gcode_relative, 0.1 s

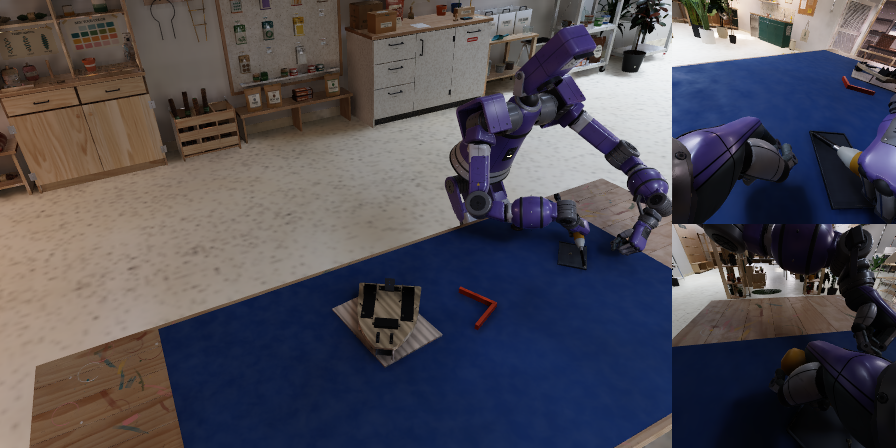R 387 6 32, -50 14 -86, 43 90 -10, 0, tips 36 63 103, 20 36 70, 5 34 69, -9 32 64. L 540 55 35, -52 -42 -74, -77 61 20, 0, tips 35 -65 102, 21 -42 64, 5 -40 64, -10 -38 58. Base. Camera 1396 -1404 1104, -77 34 -54, 43 90 -5

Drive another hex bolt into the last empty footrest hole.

T1 G91 G1 X-1.3 Y-3.1 Z1.1 A-3.2 B1.9 C1.9 S0.0
